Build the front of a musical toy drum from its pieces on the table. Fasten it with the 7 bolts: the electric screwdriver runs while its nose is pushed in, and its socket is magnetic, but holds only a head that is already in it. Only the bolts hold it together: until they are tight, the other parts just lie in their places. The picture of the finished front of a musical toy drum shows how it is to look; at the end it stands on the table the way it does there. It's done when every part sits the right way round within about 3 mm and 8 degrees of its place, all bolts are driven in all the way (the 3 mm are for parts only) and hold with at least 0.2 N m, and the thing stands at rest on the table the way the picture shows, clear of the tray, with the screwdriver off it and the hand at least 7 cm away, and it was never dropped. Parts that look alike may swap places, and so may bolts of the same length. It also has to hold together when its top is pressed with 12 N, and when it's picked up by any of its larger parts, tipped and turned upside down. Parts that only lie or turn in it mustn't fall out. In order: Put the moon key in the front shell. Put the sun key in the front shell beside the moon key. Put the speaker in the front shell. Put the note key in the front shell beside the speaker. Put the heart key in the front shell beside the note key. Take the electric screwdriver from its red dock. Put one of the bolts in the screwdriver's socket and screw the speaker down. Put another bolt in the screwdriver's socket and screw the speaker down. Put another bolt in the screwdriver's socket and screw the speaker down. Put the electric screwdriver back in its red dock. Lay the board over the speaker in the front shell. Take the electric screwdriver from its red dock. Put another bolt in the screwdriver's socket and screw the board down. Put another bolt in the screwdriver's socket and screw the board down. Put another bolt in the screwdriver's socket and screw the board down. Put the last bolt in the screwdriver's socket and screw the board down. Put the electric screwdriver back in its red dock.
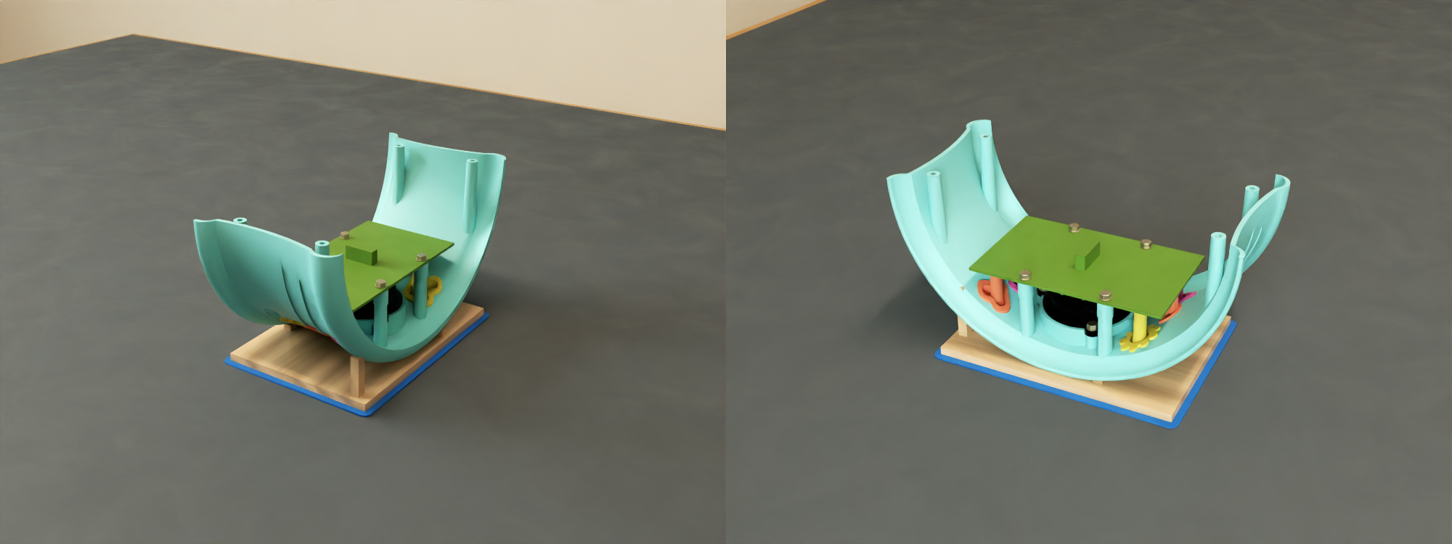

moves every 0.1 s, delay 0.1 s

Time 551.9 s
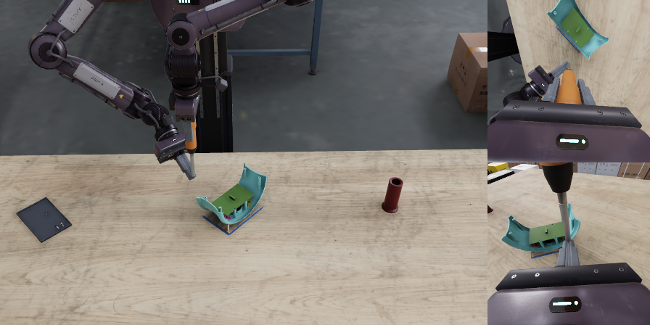C542 R464772535552547429419501441000e367694581 L464733534501600500494500400035e530633549

hold
hold
hold
hold
hold
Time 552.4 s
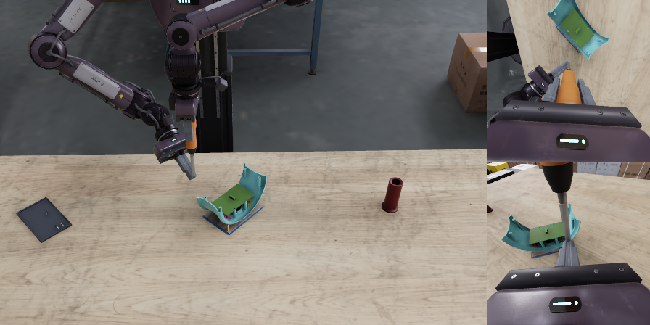C542 R464772535552547429419501441000e367694581 L464733535500600500494500400035e530633549

hold
hold
hold
hold
hold
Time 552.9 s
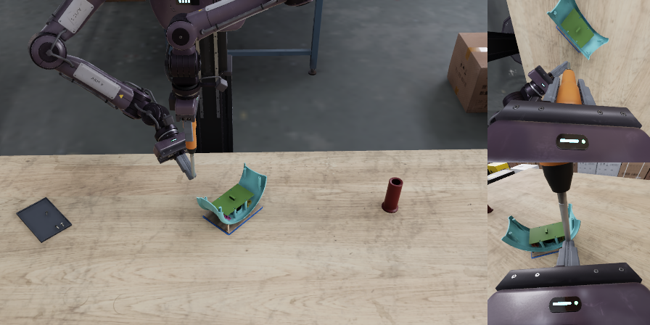C542 R464772536552547429419501441000e367694581 L464733535501600500494500400035e530633549

hold
hold
L501499502
hold
hold
